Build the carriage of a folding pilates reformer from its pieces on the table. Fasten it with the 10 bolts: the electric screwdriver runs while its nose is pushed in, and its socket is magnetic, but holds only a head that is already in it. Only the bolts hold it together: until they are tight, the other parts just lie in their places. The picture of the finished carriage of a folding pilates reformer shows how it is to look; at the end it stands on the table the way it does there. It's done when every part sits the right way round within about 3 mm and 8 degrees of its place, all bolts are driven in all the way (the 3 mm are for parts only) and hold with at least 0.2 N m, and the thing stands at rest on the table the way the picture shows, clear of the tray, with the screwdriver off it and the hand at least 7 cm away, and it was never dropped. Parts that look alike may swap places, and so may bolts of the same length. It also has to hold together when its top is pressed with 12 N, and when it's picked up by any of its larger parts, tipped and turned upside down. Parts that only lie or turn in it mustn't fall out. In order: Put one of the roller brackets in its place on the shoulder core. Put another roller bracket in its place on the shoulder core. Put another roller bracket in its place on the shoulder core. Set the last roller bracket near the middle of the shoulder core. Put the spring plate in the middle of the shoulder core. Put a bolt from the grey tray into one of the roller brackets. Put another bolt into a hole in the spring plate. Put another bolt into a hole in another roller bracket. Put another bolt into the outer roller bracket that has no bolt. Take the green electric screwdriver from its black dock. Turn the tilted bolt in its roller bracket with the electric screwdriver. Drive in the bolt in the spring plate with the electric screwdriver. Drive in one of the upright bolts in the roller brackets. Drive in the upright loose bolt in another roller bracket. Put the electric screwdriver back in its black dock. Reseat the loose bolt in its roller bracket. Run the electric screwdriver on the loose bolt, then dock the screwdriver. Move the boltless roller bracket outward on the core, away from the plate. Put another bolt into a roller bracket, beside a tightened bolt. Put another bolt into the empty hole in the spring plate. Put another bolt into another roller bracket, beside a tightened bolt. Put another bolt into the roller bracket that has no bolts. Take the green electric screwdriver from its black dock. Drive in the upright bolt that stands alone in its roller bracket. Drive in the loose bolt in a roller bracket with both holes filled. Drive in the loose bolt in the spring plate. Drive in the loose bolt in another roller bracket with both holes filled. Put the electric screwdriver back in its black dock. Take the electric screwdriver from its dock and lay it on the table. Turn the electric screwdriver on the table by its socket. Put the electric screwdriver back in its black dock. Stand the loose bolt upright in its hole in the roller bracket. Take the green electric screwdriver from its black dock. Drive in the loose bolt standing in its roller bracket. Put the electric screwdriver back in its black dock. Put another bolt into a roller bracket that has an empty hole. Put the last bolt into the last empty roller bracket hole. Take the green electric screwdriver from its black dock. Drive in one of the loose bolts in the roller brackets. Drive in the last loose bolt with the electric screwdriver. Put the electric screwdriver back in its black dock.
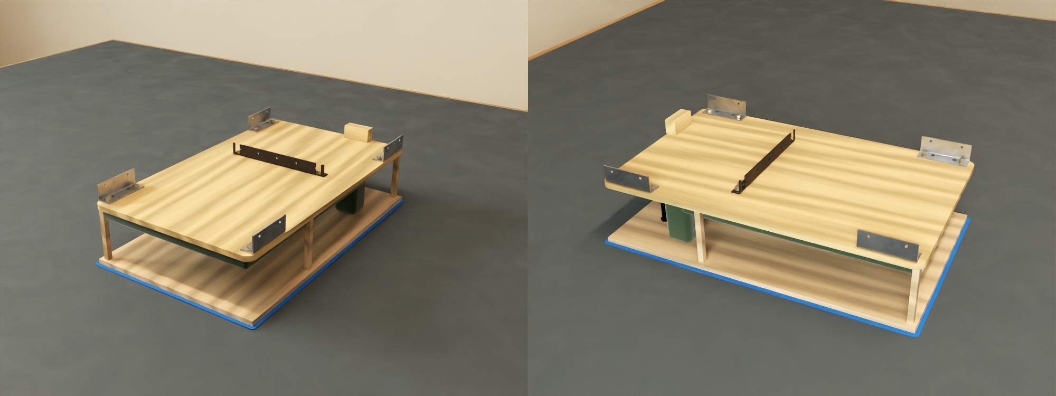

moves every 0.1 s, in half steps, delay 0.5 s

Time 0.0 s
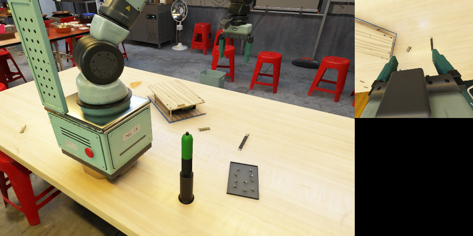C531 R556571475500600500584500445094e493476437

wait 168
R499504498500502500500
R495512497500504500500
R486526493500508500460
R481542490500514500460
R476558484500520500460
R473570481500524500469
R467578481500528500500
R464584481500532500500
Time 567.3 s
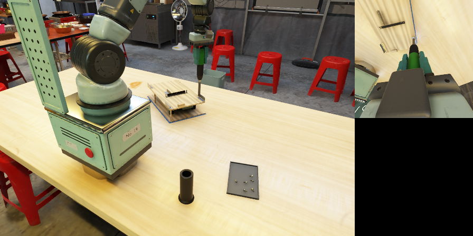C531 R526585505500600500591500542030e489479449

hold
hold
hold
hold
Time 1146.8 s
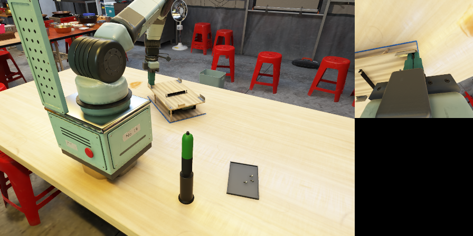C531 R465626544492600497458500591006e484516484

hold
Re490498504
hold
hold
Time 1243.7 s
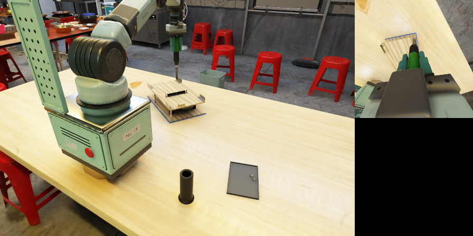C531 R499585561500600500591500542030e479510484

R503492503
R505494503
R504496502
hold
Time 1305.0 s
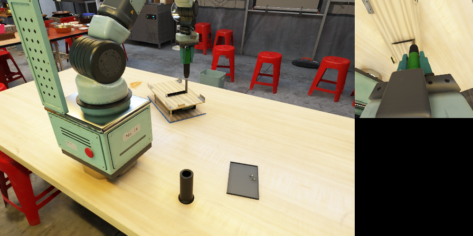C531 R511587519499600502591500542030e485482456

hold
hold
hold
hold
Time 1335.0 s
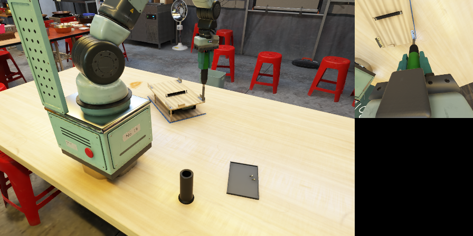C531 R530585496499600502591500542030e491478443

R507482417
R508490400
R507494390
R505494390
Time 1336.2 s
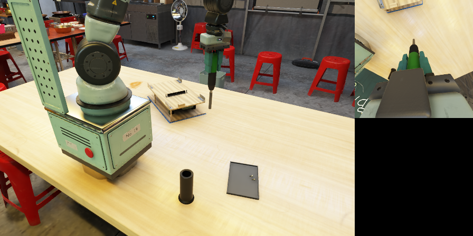C531 R532575450500600502591500542030e478464418

R474490398
R474492400497500500500
R470494399
R469496397
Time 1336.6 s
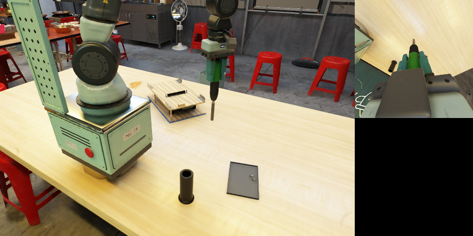C531 R530575428500600502590500543030e472461411

R463498397
R457498399
R453496403
R449498409
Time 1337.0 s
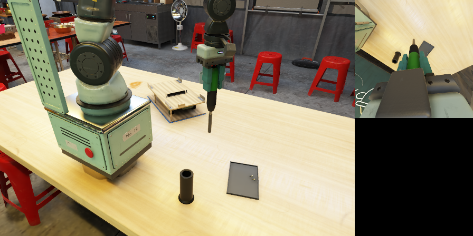C531 R525573406500600501590500543030e465459406

R449504417
R456506435497500500500
R465508451
R480508467
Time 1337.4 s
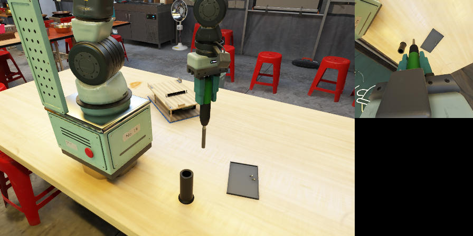C531 R516573385500600501590499543030e460458403

R491508484
R495504494
hold
R500500500
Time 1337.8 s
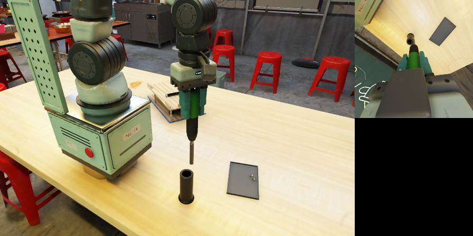C531 R507575371500600500590500543030e458458401

hold
hold
hold
hold
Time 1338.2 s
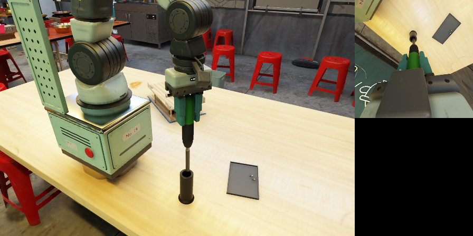C531 R506576368500600500590500543030e459458400

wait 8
R500500500
R500504500
R500512500
R500520500
R500530503
R500538503
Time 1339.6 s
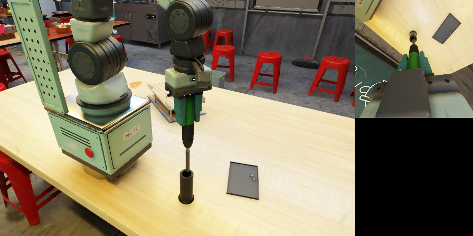C531 R506576369500600500590500543030e459458400

R500546503
R500552500
R500554500
R497554500
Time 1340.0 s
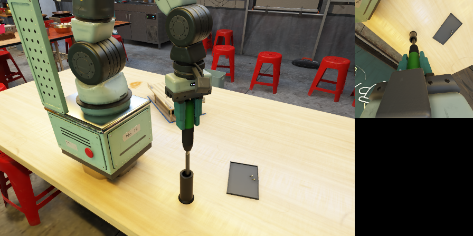C531 R506580369500600500590500543030e463459398

R497548500
R499536498
R500524497
R500516500
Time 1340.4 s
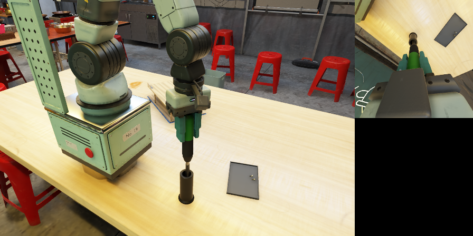C531 R506591369500600500591500543030e473462393

R500510500
R500506500
hold
hold
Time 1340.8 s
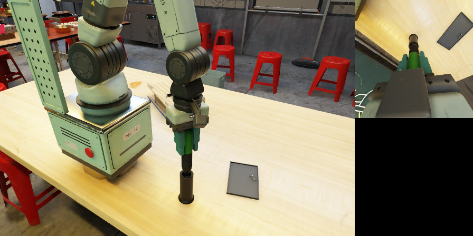C531 R506600369500600500590500543030e480466388

hold
hold
hold
hold
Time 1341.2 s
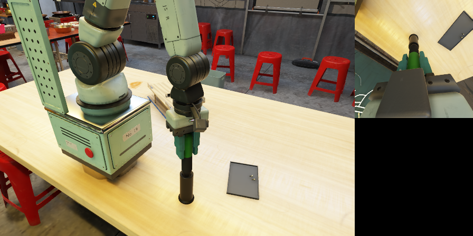C531 R506602368500600499590500543030e482467387

hold
R501502502503500500515
R501502502503500500512
hold
R500500500500500500500
R500500500500500500511
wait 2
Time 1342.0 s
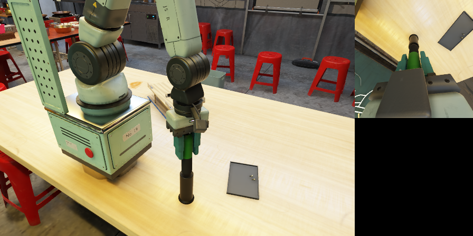C531 R506602368500600500590500543045e482467387

hold
R500494500500500500506
R500482500
R500464500
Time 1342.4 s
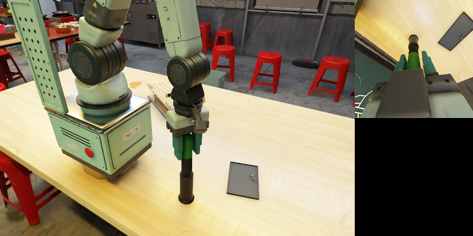C531 R506602368500600500590500543051e482467387

R498442501
R497430503
R496426501
R497434500
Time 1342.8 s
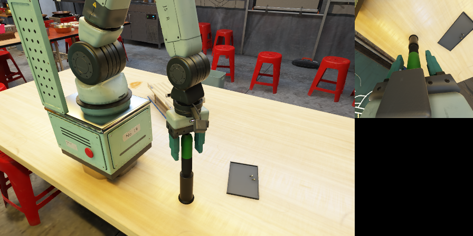C531 R506600368500600500590500543060e481466388

R500452500
R503474500
R500488500
hold
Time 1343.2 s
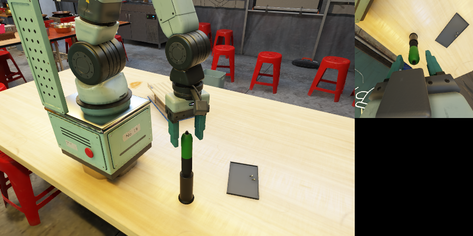C531 R505587369500600500590500543060e468460395

hold
hold
hold
hold
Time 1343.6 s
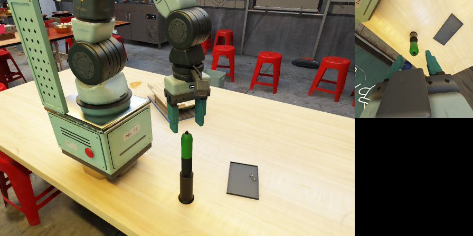C531 R505580369500600500590500543060e462459398

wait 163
R501496502
R501492502498500501500
R503488503498504504500
R502486506497508508500
R504484510493512514500
R505482512492516518500
R505484512489520520500
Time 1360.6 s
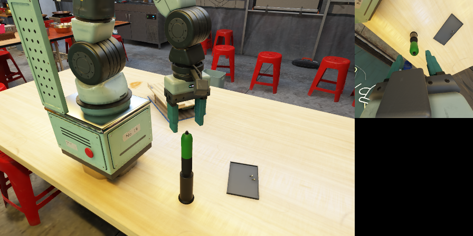C531 R505579369500600500591500543060e461459399

R506486513486524523500
R506486516483526523500
R506486516482526521500
R506486516480524520500
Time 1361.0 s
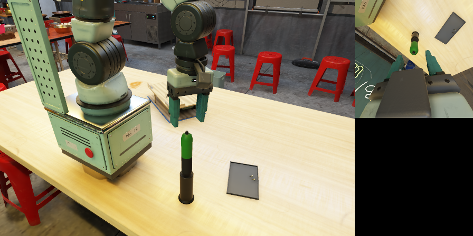C531 R506576370492600497593508536060e462459400

R506486516477524520500
R508486515476524515500
R508484512475524514500
R508484512474522512500
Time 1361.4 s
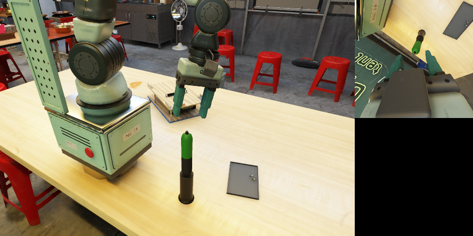C531 R507573373476596489595526518060e468460401

R510484515471522509500e528510508
R512486514470520505500
R511492512469518504500
R511508512467516502500
